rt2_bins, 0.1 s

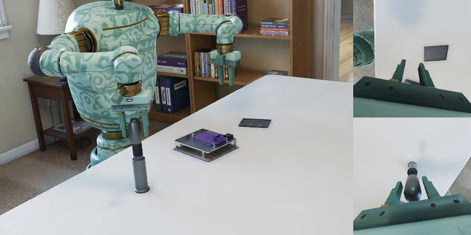R 545 -439 949, 1 1 -100, -86 -51 -1, 52. L 460 189 921, 0 0 -100, 100 0 0, 34. Base. Camera 1507 -1424 1476, -59 73 -34, 79 61 -8

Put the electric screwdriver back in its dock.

0 128 128 141 128 128 128 134 128 128 128 128 128 128 177 128 128 128
